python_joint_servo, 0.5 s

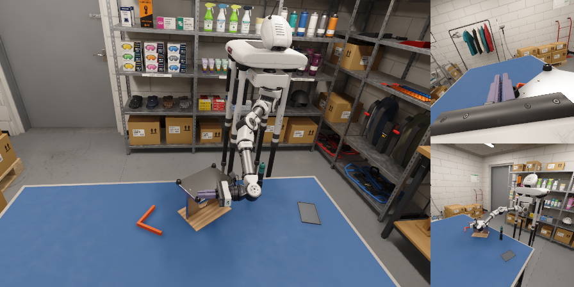R joints 40 91 -130 47 -148 89 117, 858 -469 997, -2 -100 -2, -100 2 0, 5. Torso joints 689. Base. Camera 1639 -561 1700, -85 15 -50, 14 99 7
arm.servo_j([0.693, 1.585, -2.274, 0.814, -2.589, 1.562, 2.049])
arm.gripper.move(0.005)
torso.move(0.689)
base.move(0.000, 0.000, 0.000)

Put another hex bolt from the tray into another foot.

arm.servo_j([0.736, 1.594, -2.281, 0.907, -2.597, 1.599, 2.094])
arm.gripper.move(0.000)
